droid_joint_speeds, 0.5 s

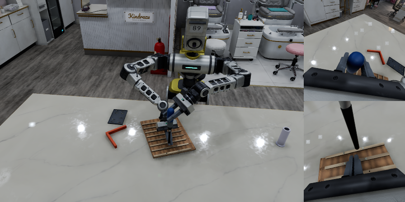R joints 101 33 -121 100 -137 36 -103, 582 -88 43, 67 29 -68, 38 -92 -2, 2. L joints 103 12 -94 66 -73 36 -6, 616 -108 251, 45 -72 -53, -85 -53 0, 34. Torso joints 281. Base. Camera 1492 -57 940, -82 -12 -57, -15 99 0

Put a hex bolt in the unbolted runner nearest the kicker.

[0.20, 0.20, 0.17, 0.18, 0.46, 0.38, 0.40, 0.87, -0.03, 0.31, 0.10, 0.26, 0.08, 0.08, -0.18, 1.00, 0.005, 0.000, 0.000, 0.000]
